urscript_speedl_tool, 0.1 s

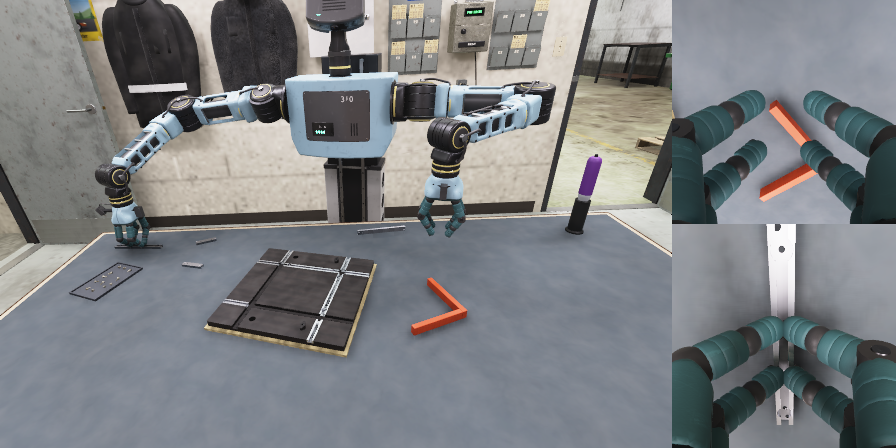R -651 530 956, 0 100 0, 9 0 100, 0, tips 19 -7 128, 19 6 128, -19 7 128, -19 -7 129. L 229 409 747, 0 100 -1, 96 0 -28, 22, tips 19 19 131, 19 -19 131, -19 -19 131, -19 19 131. Base. Camera 548, -2 46 89, 100 5 0

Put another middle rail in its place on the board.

speedl(in_tool([0.000, -0.005, -0.028, 0.00, 0.00, 0.00]), a=5) # right
rq_move(255) # right
set_thumb([0.000, 0.000, 0.000]) # right
set_index([0.000, 0.000, 0.000]) # right
set_middle([0.000, 0.000, 0.000]) # right
set_ring([0.000, 0.000, 0.000]) # right
speedl(in_tool([0.000, 0.000, 0.000, 0.00, 0.00, 0.00]), a=5) # left
rq_move(204) # left
set_thumb([0.000, 0.000, 0.000]) # left
set_index([0.000, 0.000, 0.000]) # left
set_middle([0.000, 0.000, 0.000]) # left
set_ring([0.000, 0.000, 0.000]) # left
set_base([0.000, 0.000, 0.00])
